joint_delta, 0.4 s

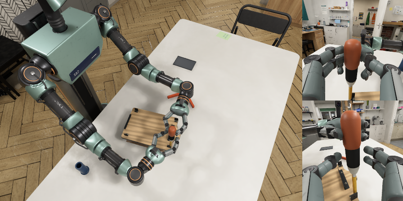R joints 46 9 41 96 -86 -2, 679 -97 217, 19 98 -1, 98 -19 -1, 44, tips 0 -31 146, 12 30 147, -12 30 147. L joints 48 -9 48 81 -75 6, 680 -83 263, 16 -99 -2, -99 -16 0, 27, tips 0 22 145, 12 -23 146, -12 -23 146. Torso joints 671. Base. Camera 831 -444 1088, -32 46 -83, 86 51 -5

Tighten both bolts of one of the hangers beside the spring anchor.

R500500496496499497499t500499500i500500500m500500500 L503498489502503492485t500471487i500527488m500526489 B500500500
